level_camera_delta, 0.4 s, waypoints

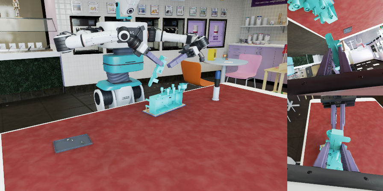R 85 170 1162, 71 61 34, 37 8 -92, 33. L 154 188 1186, -79 47 -40, 37 -16 -92, 18. Base. Camera 462, 0 30 95, 100 1 0

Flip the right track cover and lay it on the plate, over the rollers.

R510515500530532528467 L560500550473527464500 B500500500
